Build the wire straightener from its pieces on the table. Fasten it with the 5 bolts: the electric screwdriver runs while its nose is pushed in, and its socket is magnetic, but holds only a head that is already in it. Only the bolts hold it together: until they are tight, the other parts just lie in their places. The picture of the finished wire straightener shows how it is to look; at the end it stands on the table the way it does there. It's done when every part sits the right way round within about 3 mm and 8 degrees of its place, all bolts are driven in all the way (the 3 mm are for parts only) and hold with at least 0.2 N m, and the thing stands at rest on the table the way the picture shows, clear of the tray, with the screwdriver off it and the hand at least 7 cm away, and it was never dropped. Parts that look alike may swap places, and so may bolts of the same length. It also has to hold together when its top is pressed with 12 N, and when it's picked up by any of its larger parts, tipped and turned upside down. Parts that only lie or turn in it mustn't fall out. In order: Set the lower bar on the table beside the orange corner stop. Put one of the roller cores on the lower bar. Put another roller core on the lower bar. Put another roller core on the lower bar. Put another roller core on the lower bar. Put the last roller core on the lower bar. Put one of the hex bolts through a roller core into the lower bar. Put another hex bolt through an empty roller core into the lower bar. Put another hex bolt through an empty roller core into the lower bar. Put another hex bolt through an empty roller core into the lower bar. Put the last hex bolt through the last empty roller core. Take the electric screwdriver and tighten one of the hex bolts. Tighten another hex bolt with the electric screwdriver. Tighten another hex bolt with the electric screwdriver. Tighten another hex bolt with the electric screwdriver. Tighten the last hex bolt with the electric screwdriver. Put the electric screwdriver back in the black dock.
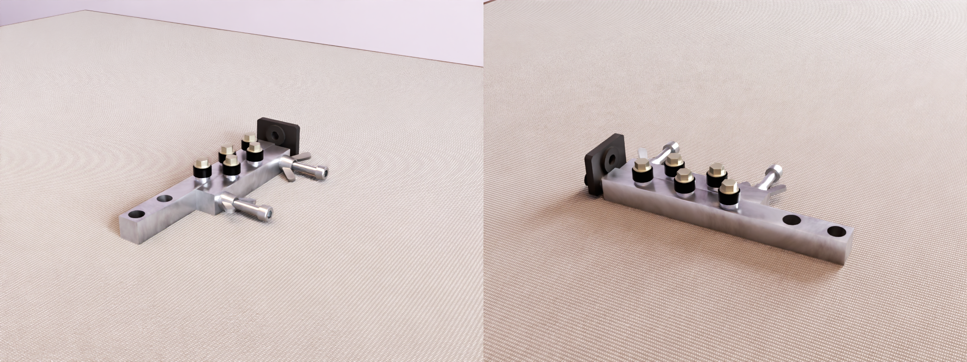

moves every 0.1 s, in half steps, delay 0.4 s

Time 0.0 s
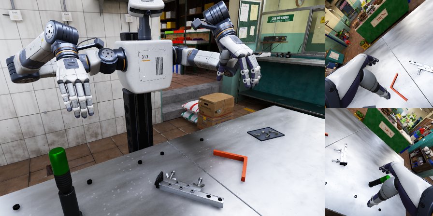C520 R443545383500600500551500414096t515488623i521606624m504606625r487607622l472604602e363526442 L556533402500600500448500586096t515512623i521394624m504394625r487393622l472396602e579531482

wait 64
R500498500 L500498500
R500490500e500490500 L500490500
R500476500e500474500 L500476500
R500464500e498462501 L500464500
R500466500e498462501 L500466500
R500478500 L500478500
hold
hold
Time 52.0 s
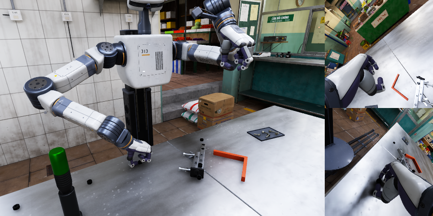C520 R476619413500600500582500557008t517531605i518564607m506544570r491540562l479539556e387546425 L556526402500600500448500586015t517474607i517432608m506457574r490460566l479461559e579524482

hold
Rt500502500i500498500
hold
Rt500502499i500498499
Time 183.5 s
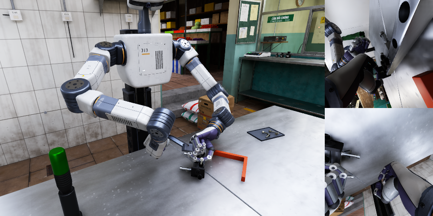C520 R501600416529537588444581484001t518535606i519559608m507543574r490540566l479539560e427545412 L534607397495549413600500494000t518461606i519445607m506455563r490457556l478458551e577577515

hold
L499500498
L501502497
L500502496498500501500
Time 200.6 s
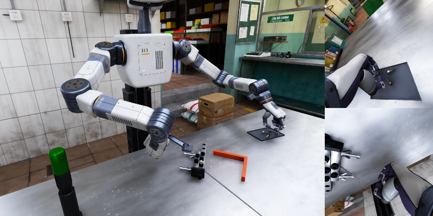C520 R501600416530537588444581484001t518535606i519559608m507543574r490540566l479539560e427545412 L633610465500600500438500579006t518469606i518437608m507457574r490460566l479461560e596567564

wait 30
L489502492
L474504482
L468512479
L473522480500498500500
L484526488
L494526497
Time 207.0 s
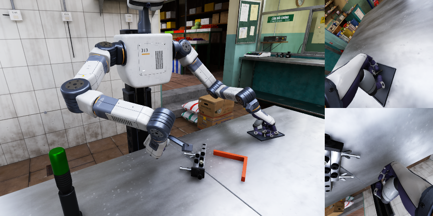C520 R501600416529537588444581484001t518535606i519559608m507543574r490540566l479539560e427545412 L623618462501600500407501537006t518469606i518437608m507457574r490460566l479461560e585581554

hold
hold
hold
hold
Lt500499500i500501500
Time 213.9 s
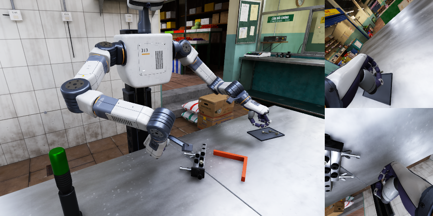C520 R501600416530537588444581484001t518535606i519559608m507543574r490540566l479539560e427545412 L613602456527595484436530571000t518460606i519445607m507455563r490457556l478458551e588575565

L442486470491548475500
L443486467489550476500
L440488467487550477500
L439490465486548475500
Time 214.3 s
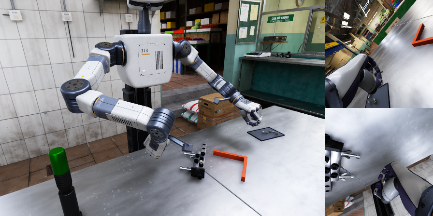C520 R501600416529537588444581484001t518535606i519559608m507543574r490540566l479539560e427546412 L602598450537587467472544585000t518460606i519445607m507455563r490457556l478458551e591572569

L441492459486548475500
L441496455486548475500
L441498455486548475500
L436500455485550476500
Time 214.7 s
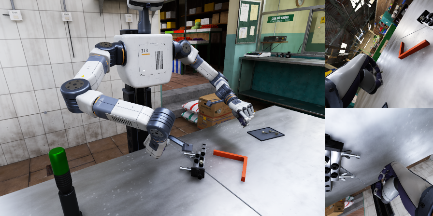C520 R501600416529537588444581484001t518535606i519559608m507543574r490540566l479539560e427546412 L589595442536577447513552584000t518461606i519445607m507455563r490457556l478458551e593569569

L436500455485548476500
L436502455486548475500
L435504453486548474500
L438504454486548474500
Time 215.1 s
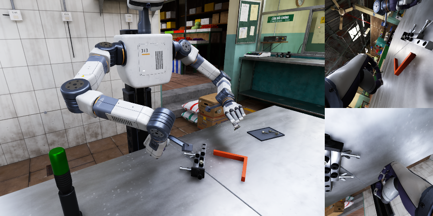C520 R501600416529537588444581484001t518535606i519559608m507543574r490540566l479539560e427546412 L575593432528564428550554568000t518461606i519445607m507455563r490457556l478458551e597566561

L436504455488548475500
L436504455488548475500
L438506459488548475500
L440508462489548472500
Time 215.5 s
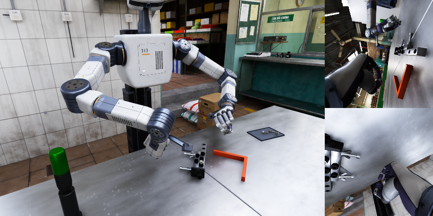C520 R501600416529538588444581484001t518535606i519559608m507543574r490540566l479539560e427546412 L561593422511552415579547539000t518461606i519445607m507455563r490457556l478458551e601561546

L441510464491546471500
L443512463492546473500
L448514460493546472500
L455518461495544471500
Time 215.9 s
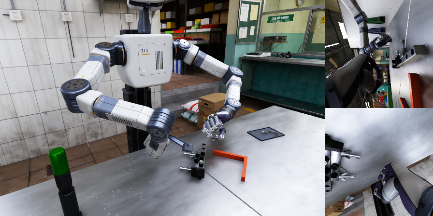C520 R501600416529537588444581484001t518535606i519559608m507543574r490540566l479539560e427546412 L547594413489543411595532504000t518460606i519445607m507455563r490457556l478458551e601554527

L462522468497538474500
L470526478501528481500
L484532491501514490500
L493534499
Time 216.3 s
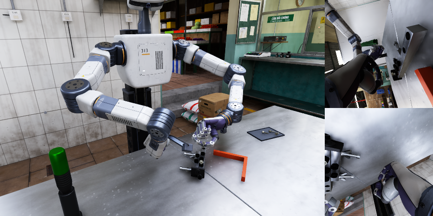C520 R501600416529538588444581484001t518535606i519559608m507543574r490540566l479539560e427546412 L534597406468542415595510470000t518460606i519445607m507455563r490457556l478458551e595548507

L499520503
hold
L500500500t501498499
hold
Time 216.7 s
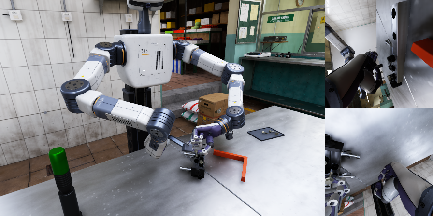C520 R501600416529537588444581484001t518535606i519559608m507543574r490540566l479539560e427546412 L529604402459546421589500454000t518460606i519445607m507455563r490457556l478458551e588549499

hold
hold
Lt500496499
hold
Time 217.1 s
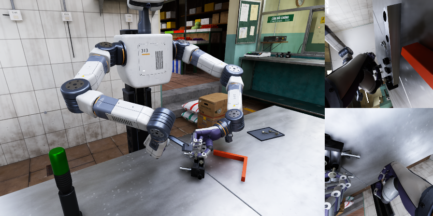C520 R501600416529537588444581484001t518535606i519559608m507543574r490540566l479539560e427546412 L529605402459546421589500454000t518461606i519445607m507455563r490457556l478458551e588549499

hold
hold
hold
Li501505497
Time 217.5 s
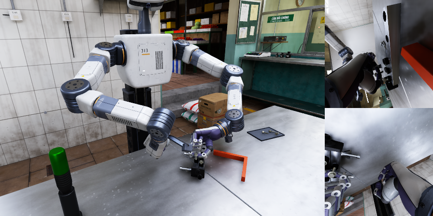C520 R501600416529537588444581484001t518535606i519559608m507543574r490540566l479539560e427546412 L529605402459546421589500454000t518460606i519445607m507455563r490457556l478458551e588549499

hold
hold
hold
hold
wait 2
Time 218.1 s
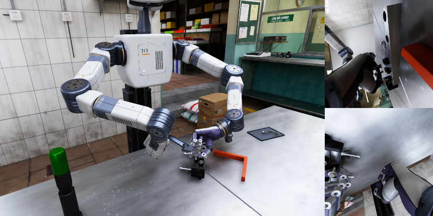C520 R501600416530537588444581484001t518535606i519559608m507543574r490540566l479539560e427546412 L529605402459546421589500454000t518460606i519445607m507455563r490457556l478458551e588549499

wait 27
L501500502502500499500
L503502505
L504504507504500498500
L504504507504500498500
L502502504
L499504503502500499500
L498506501
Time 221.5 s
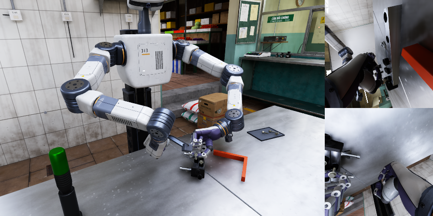C520 R501600416530537588444581484001t518535606i519559608m507543574r490540566l479539560e427546412 L529606403460547422589500454000t518460606i519445607m507455563r490457556l478458551e589549500

L500504500
L502504499
hold
hold
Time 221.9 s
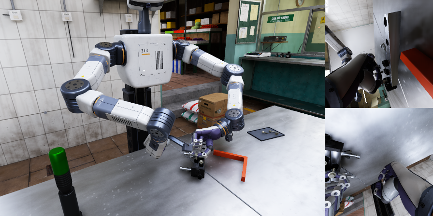C520 R501600416529537588444581484001t518535606i519559608m507543574r490540566l479539560e427546412 L529606404460549423589500454000t518460606i519445607m507455563r490457556l478458551e589548500

L499504498
hold
L497502499
hold
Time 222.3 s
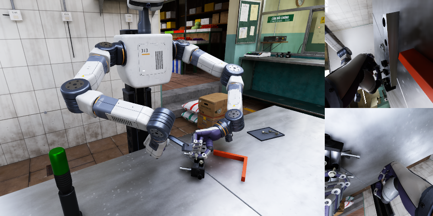C520 R501600416530537588444581484001t518535606i519559608m507543574r490540566l479539560e427546412 L529607404460549423589500454000t518460606i519445607m507455563r490457556l478458551e589549500

L497502499
L499502498498500501500
L499502498495500503500
L500500500491500505500
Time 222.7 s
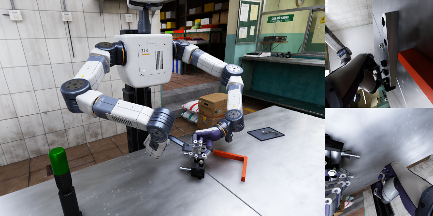C520 R501600416529537588444581484001t518535606i519559608m507543574r490540566l479539560e427546412 L529607404460549423589500454000t517460606i519445607m507455563r490457556l478458551e588549499

L501502502488500507500
L502502504486500508500
L502502504488500507500
L504502503489500506500
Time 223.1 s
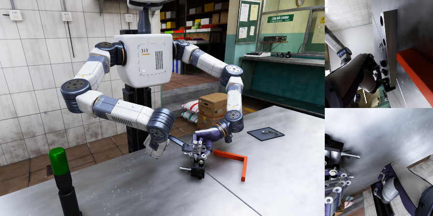C520 R501600416529537588444581484001t518535606i519559608m507543574r490540566l479539560e427546412 L529607403459547421589500454000t518460606i519445607m507455563r490457556l478458551e588551500

L504502503493500504500
L503502501
hold
hold
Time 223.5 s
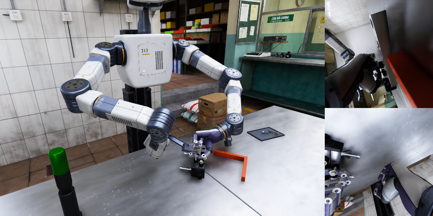C520 R501600416530537588444581484001t518535606i519559608m507543574r490540566l479539560e427546412 L529607404457538418589500454000t518460606i519445607m507455563r490457556l478458551e588555503

hold
hold
hold
L500500500t501497498
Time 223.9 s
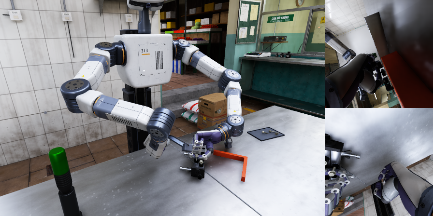C520 R501600416530537588444581484001t518535606i519559608m507543574r490540566l479539560e427546412 L529608404457535417589500454000t518460606i519445607m507455563r490457556l478458551e588556504

hold
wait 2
Li500504497
hold
hold
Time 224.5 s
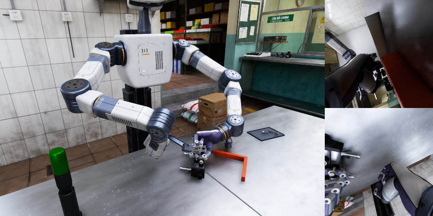C520 R501600416530537588444581484001t518535606i519559608m507543574r490540566l479539560e427546412 L529608404457535417589500454000t518461606i519445607m507455563r490457556l478458551e588556504

hold
hold
hold
hold
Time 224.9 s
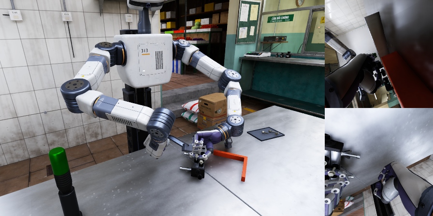C520 R501600416529537588444581484001t518535606i519559608m507543574r490540566l479539560e427546412 L529608404457535417589500454000t518461606i519445607m507455563r490457556l478458551e588556504

hold
hold
hold
hold
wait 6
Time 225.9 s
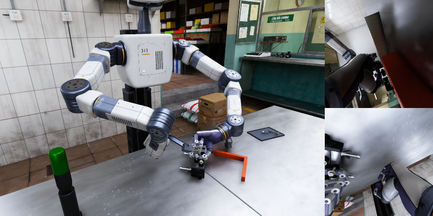C520 R501600416529537588444581484001t518535606i519559608m507543574r490540566l479539560e427546412 L529608404457535417589500454000t518461606i519445607m507455563r490457556l478458551e588556504

hold
hold
hold
hold
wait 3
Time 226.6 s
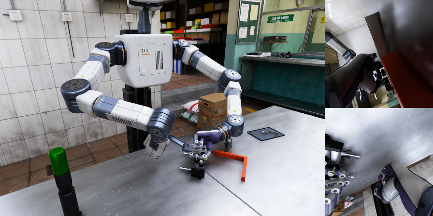C520 R501600416529537588444581484001t518535606i519559608m507543574r490540566l479539560e427546412 L529608404457535417589500454000t518461606i519445607m507455563r490457556l478458551e588556504

hold
Lt501497499i501503498
L502500499t500498499m500500501r500500501
L504500500i500502499m500500502r500501502l500500501
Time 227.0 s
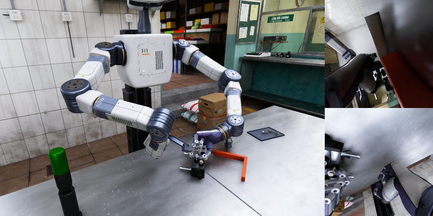C520 R501600416529537588444581484001t518535606i519559608m507543574r490540566l479539560e427546412 L529608404457535417589500454000t518461606i519445607m507455563r490457556l478458551e588556504

Lm500501503r500501502l501501502
L502502499t500499499i500501499m500501503r500501502l501501502
L499504498m500501503r500501502l501501502
Lr500501502l500500502
Lt500499500m500500502l500500502
Lr500500501
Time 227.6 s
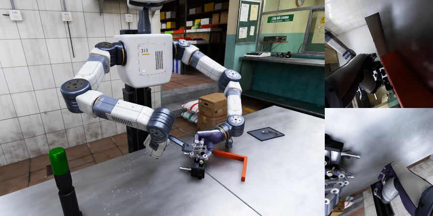C520 R501600416529537588444581484001t518535606i519559608m507543574r490540566l479539560e427546412 L530608404457535417589500454000t518461606i519445607m507456565r490458558l479459553e588556504

Li500501500m500500502r500500501
hold
Lr500500501
Ll500501501
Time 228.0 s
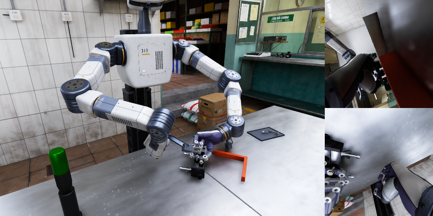C520 R501600416529537588444581484001t518535606i519559608m507543574r490540566l479539560e427546412 L530608404457535417589500454000t518461606i519445607m507457568r490459560l479460555e587556503

hold
hold
hold
hold
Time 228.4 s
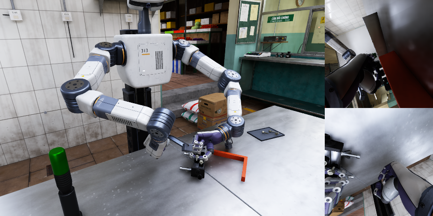C520 R501600416529537588444581484001t518535606i519559608m507543574r490540566l479539560e427546412 L530608404457535417589500454000t518461606i519445607m507457569r490459562l479460555e587556503

hold
hold
hold
hold
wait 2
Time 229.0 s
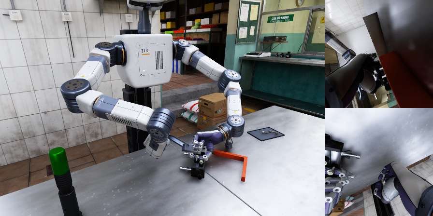C520 R501600416529537588444581484001t518535606i519559608m507543574r490540566l479539560e427546412 L530608404457535417589500454000t518461606i519445607m507457569r490459562l478461556e587556504

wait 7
Lt499499499
hold
hold
Lt500499500
